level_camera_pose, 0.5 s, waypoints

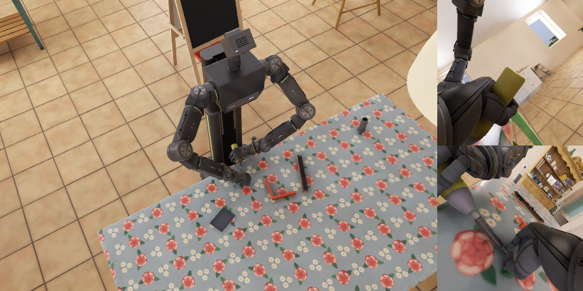R 34 1753 1061, 11 99 3, 97 -11 20, 0, tips 14 33 90, 16 41 90, 5 38 53, -9 36 47, -19 35 43. L -40 1735 1221, -65 75 -12, 71 66 23, 0, tips 14 -36 101, 18 -41 105, 5 -36 101, -10 -38 103, -23 -40 90. Base. Camera 2513, -5 80 60, 100 6 0
R509938515511599503597489520000t500500500i500500500m500500500r500500500l500500500 L490934555435575488571566523000t500500500i500500500m500500500r500500500l500500500 B500500500

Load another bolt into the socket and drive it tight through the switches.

R508940515510599503597489520000t501505498i501496499 L490934555435575488572566523000t502478489i497527483m499503498l499502500
